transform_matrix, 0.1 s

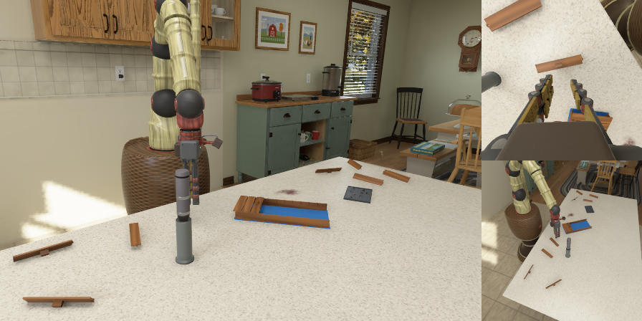R 484 -176 93, 0 1 -100, -75 66 1, 38. Base. Camera 1303 -709 474, -72 64 -27, 66 75 2
matrix: -0.658 -0.753 0.003 0.484 -0.753 0.658 0.011 -0.176 -0.010 0.005 -1.000 0.093; gripper: 0.038
base: 0.000 0.000 0.000

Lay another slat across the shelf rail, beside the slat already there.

matrix: -0.830 -0.557 -0.002 0.472 -0.557 0.830 0.000 -0.216 0.002 0.001 -1.000 0.093
